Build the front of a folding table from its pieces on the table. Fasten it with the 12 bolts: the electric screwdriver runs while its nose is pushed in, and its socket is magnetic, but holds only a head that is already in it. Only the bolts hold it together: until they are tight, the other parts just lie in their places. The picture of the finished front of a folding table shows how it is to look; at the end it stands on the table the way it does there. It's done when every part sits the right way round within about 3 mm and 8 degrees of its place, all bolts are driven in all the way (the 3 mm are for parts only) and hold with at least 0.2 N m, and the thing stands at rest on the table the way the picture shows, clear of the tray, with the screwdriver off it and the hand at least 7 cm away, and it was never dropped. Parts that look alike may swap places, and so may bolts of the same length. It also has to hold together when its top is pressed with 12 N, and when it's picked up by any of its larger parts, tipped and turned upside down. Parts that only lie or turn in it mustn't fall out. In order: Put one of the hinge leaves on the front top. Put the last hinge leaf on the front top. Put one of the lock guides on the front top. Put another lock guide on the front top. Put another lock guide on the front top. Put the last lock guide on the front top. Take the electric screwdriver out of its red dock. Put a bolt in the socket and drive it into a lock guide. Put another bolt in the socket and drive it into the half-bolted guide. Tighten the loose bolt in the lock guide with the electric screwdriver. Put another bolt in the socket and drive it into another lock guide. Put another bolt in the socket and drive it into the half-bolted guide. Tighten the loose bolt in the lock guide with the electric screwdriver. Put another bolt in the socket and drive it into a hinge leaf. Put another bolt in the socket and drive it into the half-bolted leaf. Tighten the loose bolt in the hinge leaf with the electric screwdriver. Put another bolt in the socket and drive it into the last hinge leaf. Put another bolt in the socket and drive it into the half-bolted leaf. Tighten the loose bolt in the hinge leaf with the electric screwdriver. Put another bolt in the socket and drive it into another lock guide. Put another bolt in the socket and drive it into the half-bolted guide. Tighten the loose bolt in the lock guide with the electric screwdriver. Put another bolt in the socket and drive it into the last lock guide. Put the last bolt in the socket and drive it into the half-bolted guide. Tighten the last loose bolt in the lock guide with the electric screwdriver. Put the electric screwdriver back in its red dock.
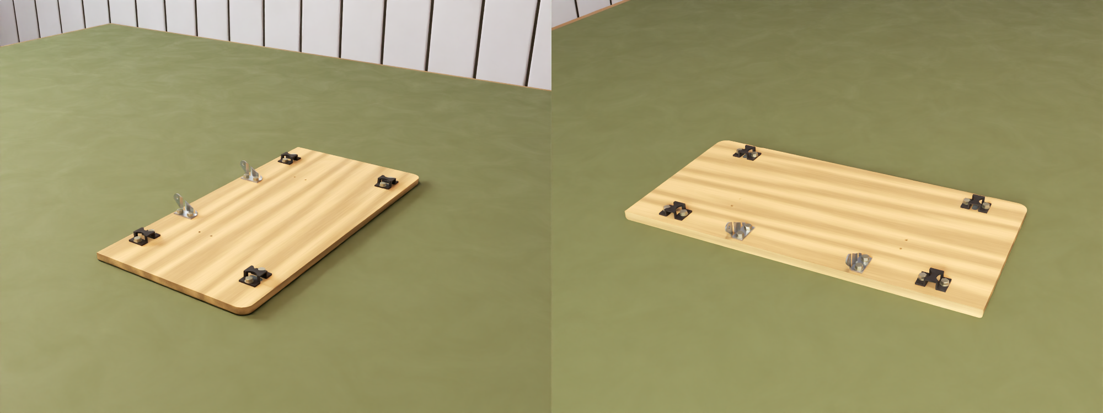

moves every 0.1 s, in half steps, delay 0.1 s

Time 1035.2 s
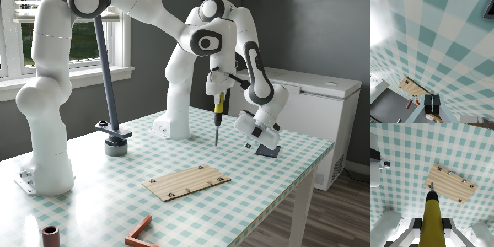C518 R537583577501600500456501410029e425499545 L574641614452583474587541472002e539505669

L480494482512472521500
L482496481512474521500
L482496481514472522500
L482494481515472521500
L480494480515474521500
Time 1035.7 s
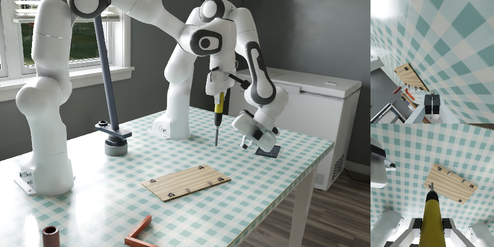C518 R537583577501600500456501410029e425499545 L569640610444577469581559501002e540505668

L480494480515476521500
L480494480515474521500
L482492481515474521500
L482494481516476523500
L482494481516476523500
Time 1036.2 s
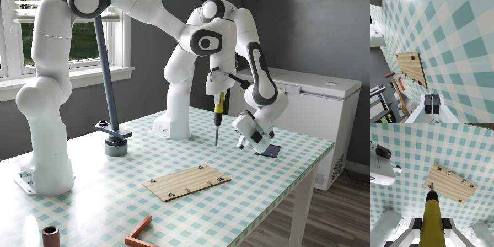C518 R537583577501600500456501410029e425499545 L564638604438570465564571529002e541506666

L480496480518476522500
L479496481518478522500
L479496481518478524500
L482494481518478524500
L480492480519478523500
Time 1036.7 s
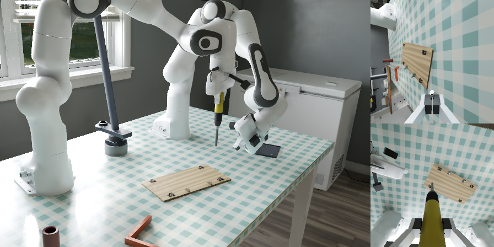C518 R537583577501600500456501410029e425499545 L559637599432562462539575553002e542508664

L480492480519480523500
L480494480520480525500
L482496481520482525500
L482496481520482525500
L483496483522482524500
